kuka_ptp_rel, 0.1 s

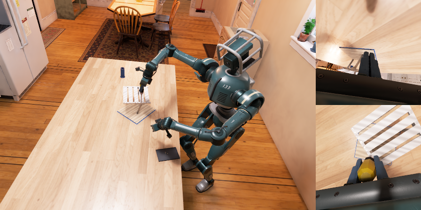R joints 110 58 -107 98 -96 86 -99, 513 -350 266, 22 -19 -96, -66 -75 0, 28. L joints 74 15 -87 69 -76 53 -43, 530 -75 129, 0 -64 -77, 100 4 -4, 2. Torso joints 395. Base. Camera 1070 781 1180, -41 -65 -64, -88 47 9

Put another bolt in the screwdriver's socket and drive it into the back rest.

R: GRIP(14.5)
L: PTP_REL {A1 -0.83, A2 -0.56, A3 1.14, A4 -0.34, A5 0.72, A6 -1.02, A7 -1.76}
L: GRIP(0.0)
